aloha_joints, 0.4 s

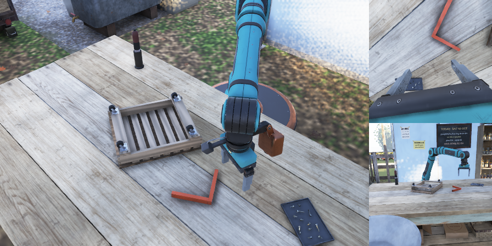R joints -33 23 75 2 84 -127, 746 448 153, -4 1 -100, -35 -94 1, 100. Base. Camera 1261 757 889, -52 -52 -68, -69 72 -1
[-0.570, 0.398, 1.309, 0.031, 1.459, -2.223, 0.91, 0.000, 0.000, 0.000]

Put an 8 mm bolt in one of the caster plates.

[-0.684, 0.466, 1.216, 0.049, 1.487, -2.146, 0.91, 0.000, 0.000, 0.000]
